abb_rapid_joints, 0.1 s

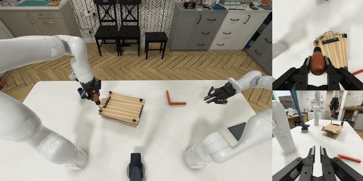R joints -70 67 -46 82 -8 103 132, 345 -446 968, -31 92 -23, 95 32 0, 13. L joints 27 1 10 114 -2 64 -76, 340 229 1021, 0 -3 -100, 86 -51 1, 34. Camera -84 -1 1581, 63 -1 -77, -1 -100 0
T_ROB_R: MoveAbsJ [-70.1,66.6,-46.2,82.4,-8.0,103.4,132.2], vmax, fine, tool0;
T_ROB_R: g_MoveTo 13.0;
T_ROB_L: MoveAbsJ [27.2,1.5,9.6,114.5,-2.0,63.8,-75.7], vmax, fine, tool0;
T_ROB_L: g_MoveTo 33.8;

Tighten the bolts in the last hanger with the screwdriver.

T_ROB_L: MoveAbsJ [27.1,1.5,9.7,115.1,-2.2,63.0,-75.3], vmax, fine, tool0;
T_ROB_L: g_MoveTo 0.0;
